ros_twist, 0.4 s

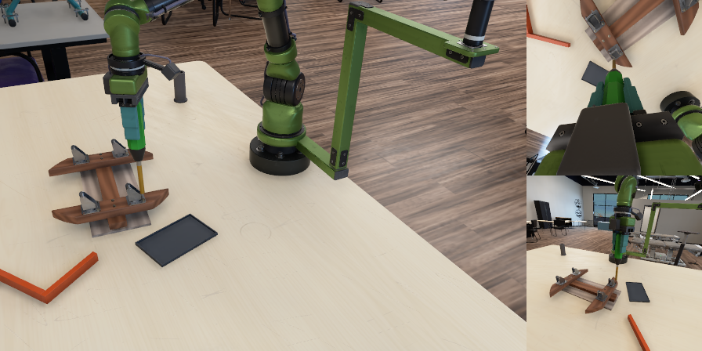R 408 94 226, 1 0 -100, -50 -87 0, 33. Camera 602 976 674, -42 -74 -54, -88 47 3

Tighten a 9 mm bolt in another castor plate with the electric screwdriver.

twist: {linear: {x: -0.002, y: -0.005, z: -0.015}, angular: {x: 0.02, y: 0.01, z: 0.00}}
gripper: {position: 0.000}
